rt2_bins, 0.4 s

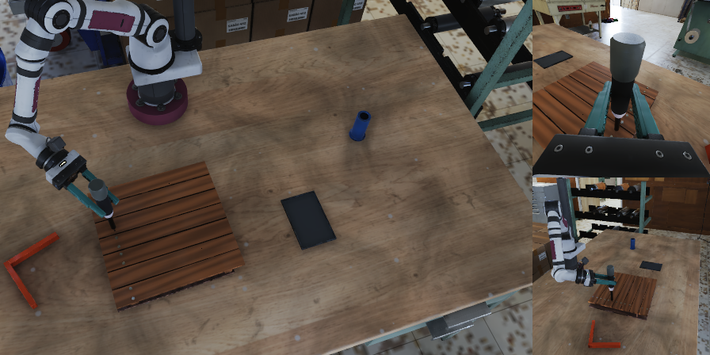R 394 -189 166, 77 55 -32, 58 -81 -1, 30. Camera 1003 -117 1210, -47 24 -85, 32 94 8

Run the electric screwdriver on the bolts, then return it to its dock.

0 128 128 128 128 128 128 254
